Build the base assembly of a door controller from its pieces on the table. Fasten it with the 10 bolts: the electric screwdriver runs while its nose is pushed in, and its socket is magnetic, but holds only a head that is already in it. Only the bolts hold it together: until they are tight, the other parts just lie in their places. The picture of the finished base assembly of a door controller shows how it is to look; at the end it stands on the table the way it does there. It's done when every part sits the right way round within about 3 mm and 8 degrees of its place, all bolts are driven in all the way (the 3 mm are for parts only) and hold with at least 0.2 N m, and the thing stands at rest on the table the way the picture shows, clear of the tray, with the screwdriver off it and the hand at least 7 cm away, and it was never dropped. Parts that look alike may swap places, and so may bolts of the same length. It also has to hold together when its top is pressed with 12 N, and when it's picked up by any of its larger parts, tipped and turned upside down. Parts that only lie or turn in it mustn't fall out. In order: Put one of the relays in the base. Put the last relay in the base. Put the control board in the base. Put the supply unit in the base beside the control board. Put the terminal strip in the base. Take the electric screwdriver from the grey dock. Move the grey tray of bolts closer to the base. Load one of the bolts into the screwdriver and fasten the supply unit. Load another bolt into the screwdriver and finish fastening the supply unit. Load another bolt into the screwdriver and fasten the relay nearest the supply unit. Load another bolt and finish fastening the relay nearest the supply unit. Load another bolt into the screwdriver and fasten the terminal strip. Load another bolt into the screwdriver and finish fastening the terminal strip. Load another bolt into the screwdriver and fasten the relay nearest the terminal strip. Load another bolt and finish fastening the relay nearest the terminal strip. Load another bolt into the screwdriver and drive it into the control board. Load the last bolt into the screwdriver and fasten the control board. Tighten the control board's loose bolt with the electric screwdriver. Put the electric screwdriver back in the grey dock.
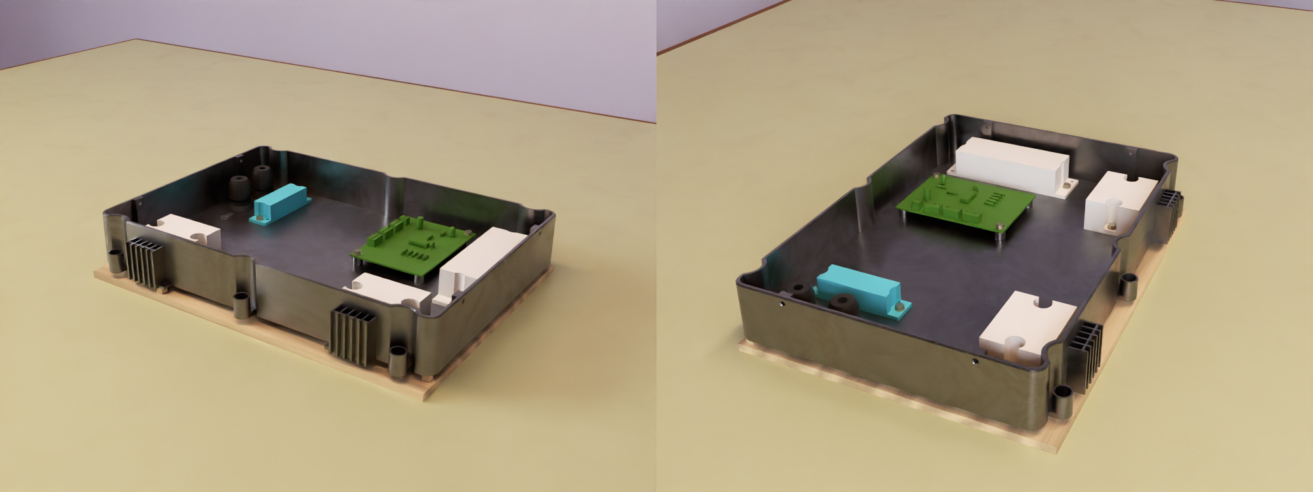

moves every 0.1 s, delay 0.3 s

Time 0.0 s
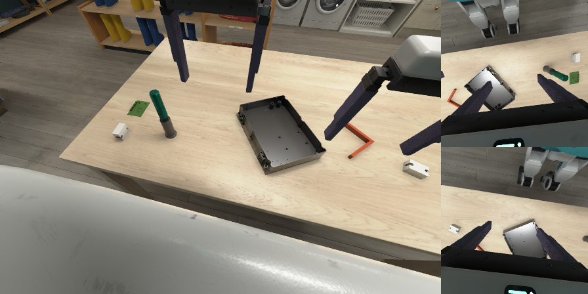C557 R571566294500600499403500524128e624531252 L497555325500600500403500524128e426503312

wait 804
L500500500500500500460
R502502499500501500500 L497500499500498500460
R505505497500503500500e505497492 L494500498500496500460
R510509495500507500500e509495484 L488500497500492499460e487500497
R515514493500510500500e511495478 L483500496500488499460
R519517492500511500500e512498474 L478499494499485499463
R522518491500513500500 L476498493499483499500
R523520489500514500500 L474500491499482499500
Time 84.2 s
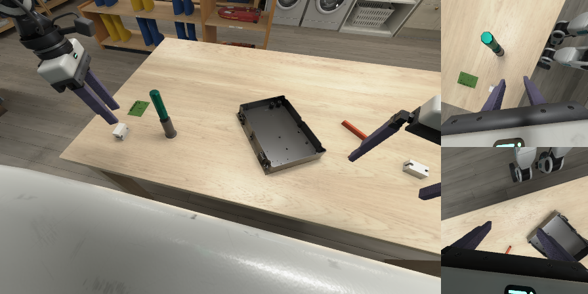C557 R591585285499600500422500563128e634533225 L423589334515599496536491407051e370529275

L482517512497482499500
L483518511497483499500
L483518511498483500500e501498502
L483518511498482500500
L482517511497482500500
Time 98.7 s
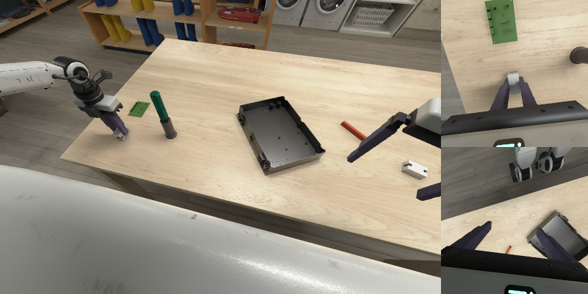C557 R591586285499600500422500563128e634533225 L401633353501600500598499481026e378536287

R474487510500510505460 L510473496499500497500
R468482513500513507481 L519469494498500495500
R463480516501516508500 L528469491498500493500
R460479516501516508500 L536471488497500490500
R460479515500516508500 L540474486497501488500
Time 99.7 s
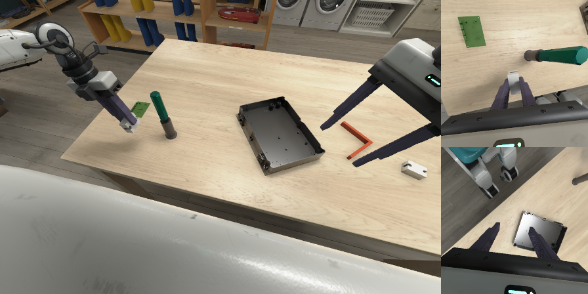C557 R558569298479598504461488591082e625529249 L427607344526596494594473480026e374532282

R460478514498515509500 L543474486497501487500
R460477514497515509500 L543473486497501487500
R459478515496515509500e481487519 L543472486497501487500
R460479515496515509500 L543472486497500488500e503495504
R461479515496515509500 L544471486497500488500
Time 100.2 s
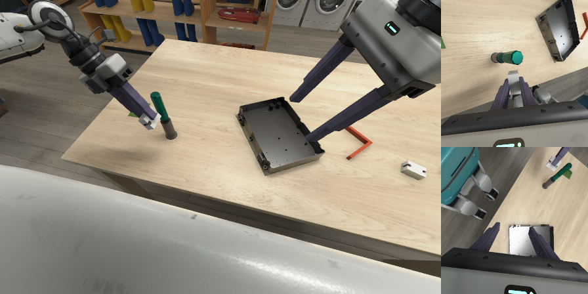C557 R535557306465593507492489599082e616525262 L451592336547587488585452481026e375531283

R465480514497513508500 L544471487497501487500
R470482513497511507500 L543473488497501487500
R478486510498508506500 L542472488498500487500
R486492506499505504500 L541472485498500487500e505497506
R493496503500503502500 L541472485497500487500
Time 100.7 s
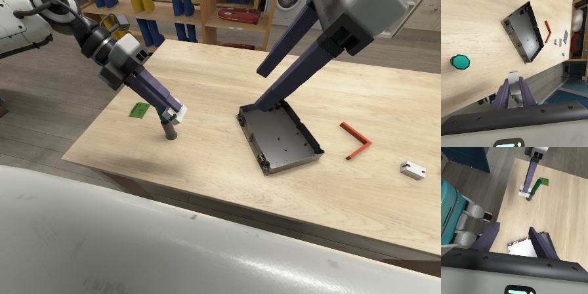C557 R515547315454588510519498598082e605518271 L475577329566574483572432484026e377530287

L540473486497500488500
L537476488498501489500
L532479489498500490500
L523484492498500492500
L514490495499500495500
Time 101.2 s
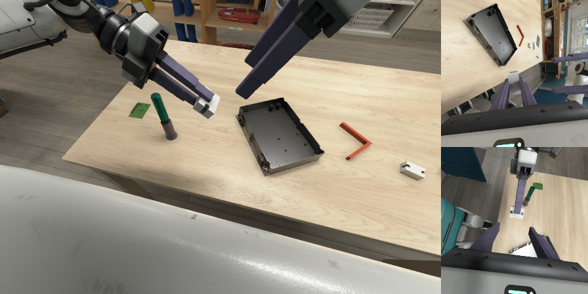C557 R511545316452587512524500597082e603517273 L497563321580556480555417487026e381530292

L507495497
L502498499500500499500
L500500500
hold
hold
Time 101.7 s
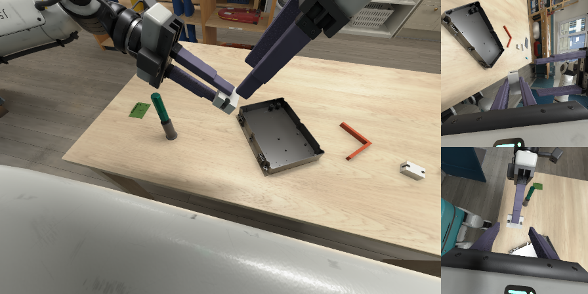C557 R511545316451587512524500597082e603517273 L504558318584549479548413489026e383530294

hold
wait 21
R498502501
R496505502
R493510502
R489515502500500500483
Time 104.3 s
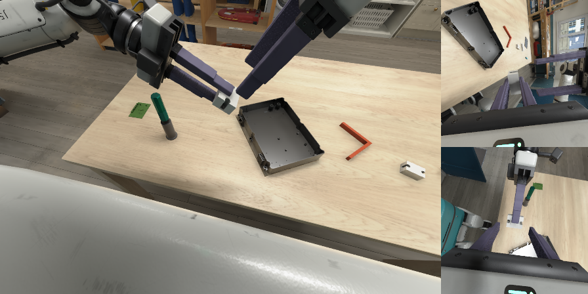C557 R511545316452587512524500597082e603518273 L504558318584549479548413489026e383531294

R488518503
R488519503
R489517503500501501500
R491514502
R495510501500500500500
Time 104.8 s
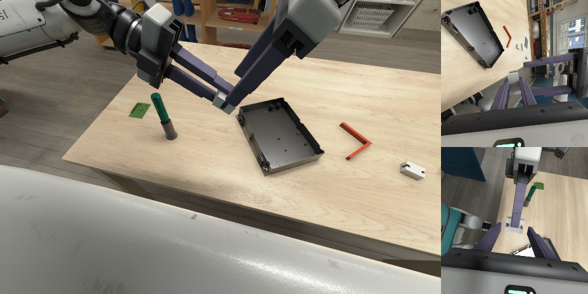C557 R506553318452587512524500597065e600521276 L504558318584549479548413489026e383530294

R497506501
R498503501
hold
hold
R500500500500500500460
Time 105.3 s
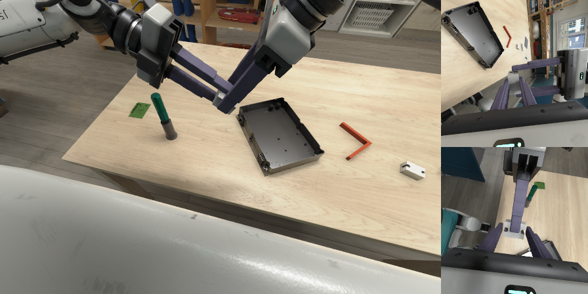C557 R503558319451587512524500597065e599523277 L504558318584549479548413489026e383530294

R500500500500500500460
R500500500500500500460
R500500500500500500490
R500500500500500500490
R500500500500500500490
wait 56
L500500500500500500520
hold
hold
hold
hold
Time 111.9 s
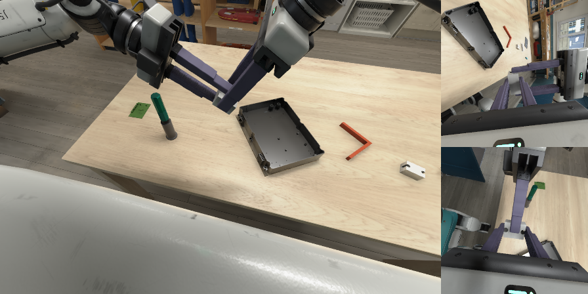C557 R503558319451587512524500597055e599523277 L504558318584549479548413489026e383531294

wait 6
L500499500
L498498500
L493495502
L487492504
L480488506
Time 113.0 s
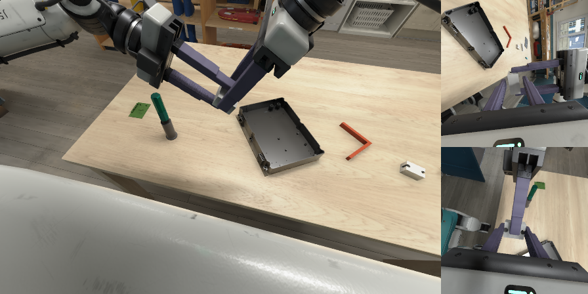C557 R503558319451587512524500597055e599523277 L504557318584549479548413489046e383530294

R501500500 L474486507500500501500
R504500499500500501500 L471491506501500504500
R509501497500499503500 L472498504502500507500
R519501495499499506500 L474508502503501511500
R529502493499498509500 L474517501504501515500
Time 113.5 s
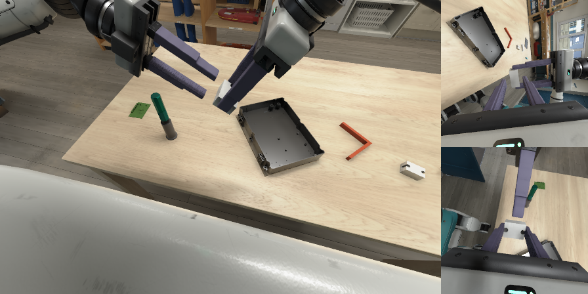C557 R503558319451586512524500597055e600524276 L492552321583551479550414488046e379529288

R538505492499497512500 L474523500504500517500
R543506490498496514500 L474525500504500518500
R546505489498496515500 L474525500504500518500
R547504489498496515500 L473525500504500518500
R547503489498496515500 L473524500504500518500
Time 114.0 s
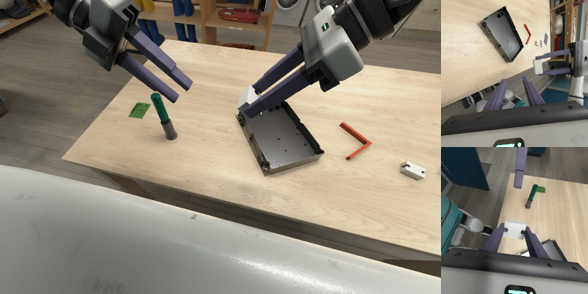C557 R520560315435576508519506598055e616536262 L478561322566573484571432482046e377528286

R548503490498496515500 L473523500505500519500
R549503490498496514500 L473523500505500519500
R549503489499496514500e510507472 L473522501504500518500e502495503
R549503489499496515500 L473522501504501518500
R549503490498496515500 L474521501505501518500
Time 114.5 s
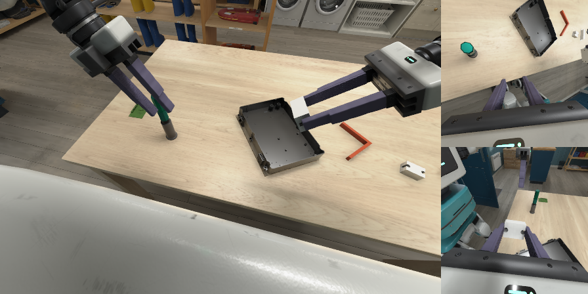C557 R547562309416554501510513599055e628547240 L463575322537592491590462478046e377527286

R545503491498496513500 L476520501504500516500
R538502492499497511500 L479517500503500514500
R527501494499498508500 L484512500503500511500
R517501496499498505500 L490507500502500507500
R507501498 L496503500
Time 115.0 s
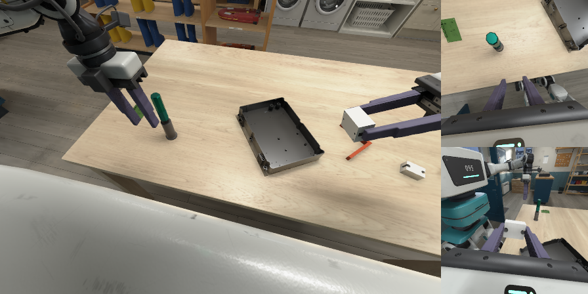C557 R572563303405530495500516599055e630550232 L449586323507600498597492476046e378526288

hold
R500500500500500500500
R500500500 L500500500
hold
hold
hold
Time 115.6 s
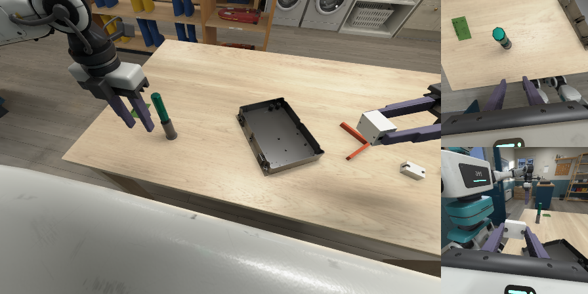C557 R577563302403525494498516599055e630551232 L447588323501600500597499476046e379526289

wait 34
R499502501500500499500
R497505501501499497500
R493510503502499494500
R490516506504499490500
R487521508505498487500
R484525510505498485500
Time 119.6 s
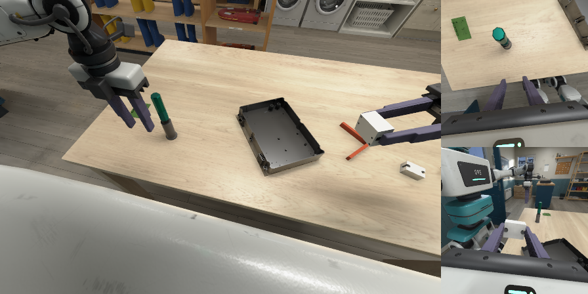C557 R576565303404529493498515599055e629551233 L447588323501600500597499476046e379526288

R483527510506498484500
R484528510506498483500
R485527510505497483500e497496512
R485526510505497483500
R485526510505496483500
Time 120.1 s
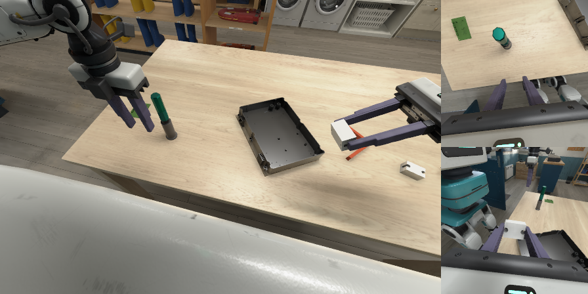C557 R568578307416554494497506600055e628551237 L447588323501600500597499476046e379526288

R485526509505496484500
R485526509505496484500
R485527509505496483500
R486526509504496483500
R486526509504496483500
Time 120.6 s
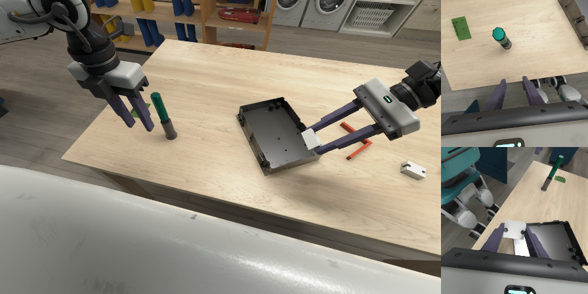C557 R559593313438578494490499600055e624550246 L447588323501600500597499476046e379526288

R486525509504496483500
R485524509503495483500
R485523509503495483500
R486523510503495483500
R487522510502495485500
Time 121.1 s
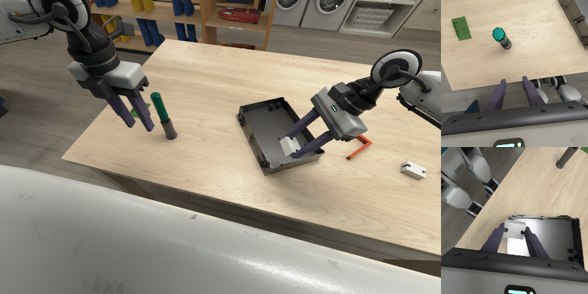C557 R551608318467594497481497598055e615550260 L447588323501600500597499476046e379526289

R489520509502496487500
R492515507502497489500
R494510504501498493500
R497505502501499497500
R499502500
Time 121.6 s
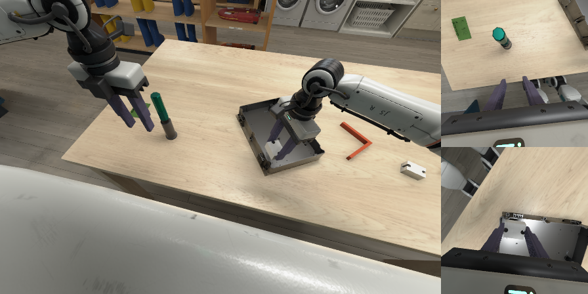C557 R544620323495600499472500596055e601551273 L447588323501600500597499476046e379526288

R500500499500500500500
hold
hold
hold
hold
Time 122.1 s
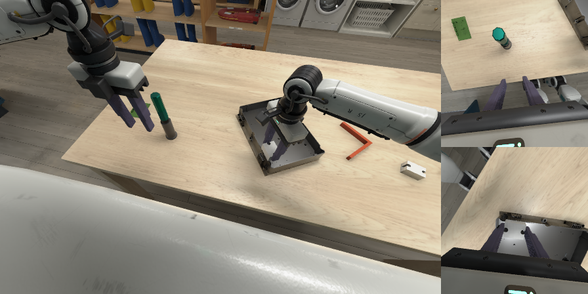C557 R543622323500600500471500596055e600551274 L447588323501600500597499476046e379526288

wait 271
R501500501
R503500501
R504500502
R503503502
R503506501
R503512501
R502515501
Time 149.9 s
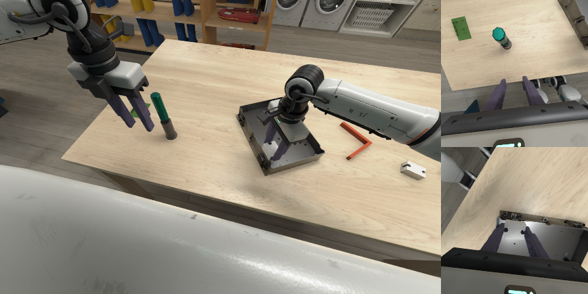C557 R544622324500600500471500596055e600551274 L447588323501600500597499476046e379526288

R500516501
R500515501
R500512500
R500508500
R500504500
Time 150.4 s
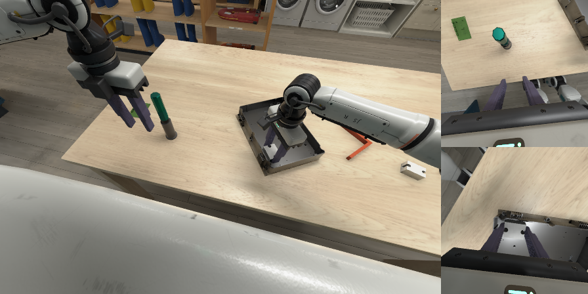C557 R545629325500600499471500596055e599555273 L447588323501600500597499476046e379526288

R500502500
hold
hold
hold
hold
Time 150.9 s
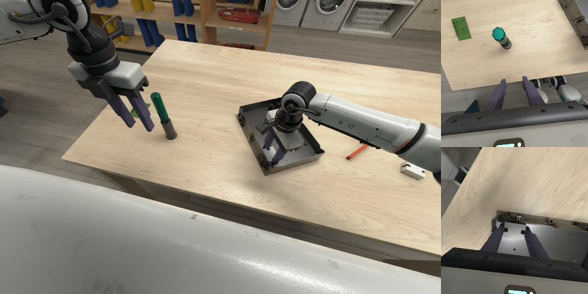C557 R545632324500600500471500596055e599556273 L447588323501600500597499476046e379526289

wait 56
R500501500500500500515
R500501500500500500509
hold
hold
hold
hold
hold
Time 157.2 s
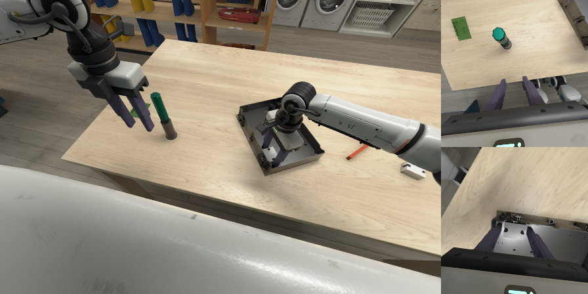C557 R545632324500600500471500596064e599556273 L447588323501600500597499476046e379526288

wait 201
R500499500 L500499500
R500496500 L500494500
R501492500 L500488500
R501485500 L501482500
R500479500 L501479500e502490502
R500476500 L500482500
R500476500 L499487499
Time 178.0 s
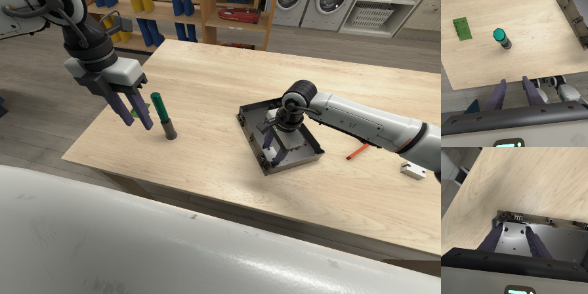C557 R545630324500600500471500596064e600554273 L447584323501600500597499476046e379524289

R500481499
R500487499
R500494500
hold
hold
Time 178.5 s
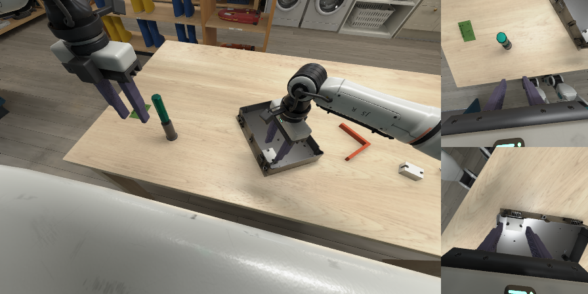C557 R545620324500600500471500596064e601550273 L447579322501600500597499476046e379524289

L500499500
hold
hold
hold
B504500499
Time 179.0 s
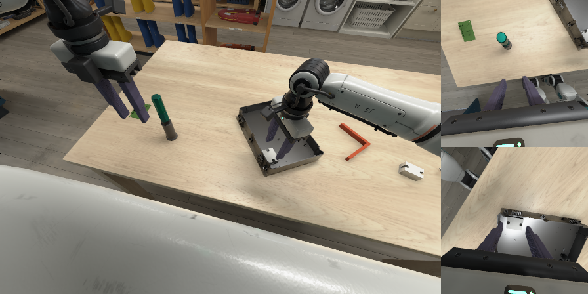C557 R545619324500600500471500596064e601550274 L447578322501600500597499476046e379523289

L501500501 B515500498
R502501500 L502501502 B530500496
R504502501500501500500 L503502504499501501500 B543500494
R504502500 L504501504 B552500492
R503501499 L503500502500501500500 B555499491
L502500501 B553499492
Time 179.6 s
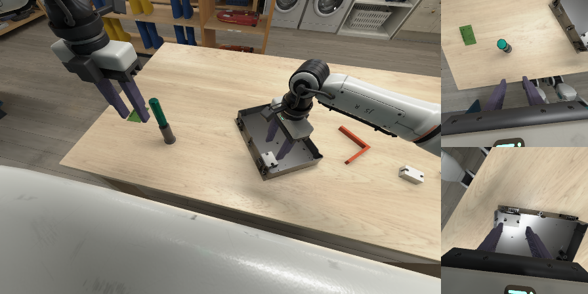C557 R546619324500600500471500596064e602550273 L447578323501600500597499475046e380523290

B546500493
R498499500 L498500499 B535500495
R497499500 L497500497500499500500 B520500497
R497498500 L496499496 B506500501
R494498501501498500500 L494499495501498500500 B499500510
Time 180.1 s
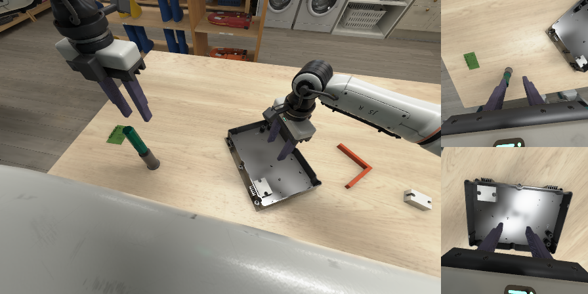C557 R546619323500600500471500596064e602550274 L448578323501600500597499474046e381523292

R489499503501497500500 L490499494501497500500 B498500518
R489500505500497500500 L489500496500498500500 B500500516
R497501502500499500500 L496500499
R507501498500502500500 L506500502500501500500
R510500496 L510500504500502500500
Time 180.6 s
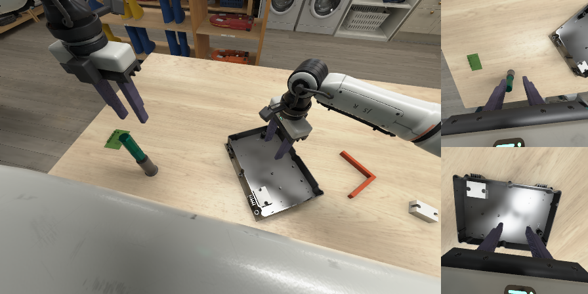C557 R543619325500600500468500595064e599550276 L445578321501600500597500478046e378524287

R506500497 L506500503
R501500499500501500500 L502500501
hold
L500500500
hold
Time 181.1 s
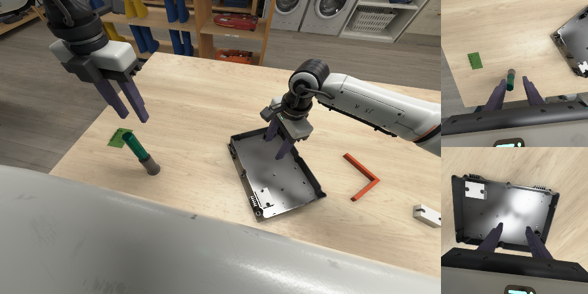C557 R545619324500600500470500595064e601550273 L447578322501600500597499476046e380524289

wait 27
R501500500500500500516
R505500498500499500500
R511500495500498500500
R521501490500497500500
R531501486500495500500
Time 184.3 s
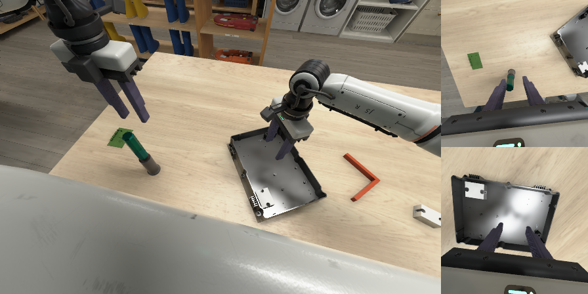C557 R546619324500600500470500595070e602550273 L447578322501600500597499476046e380524289

R540502483500494500500
R545502481499493500500
R546502479499492500500
R546502478500492500500
R547502479500493500500
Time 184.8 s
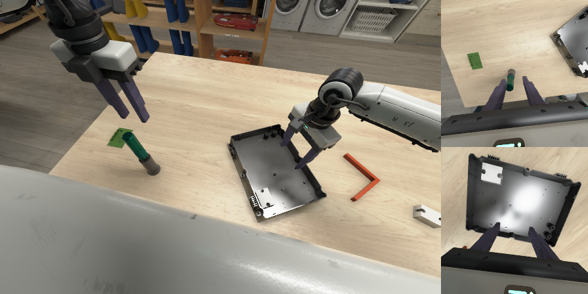C557 R564620316500600500461500592080e615549261 L447578322501600500597499476046e380524289

R549502480499493500500
R550501481499492500500
R550501481500492499500
R549501479500493499500
R549502478499493500500
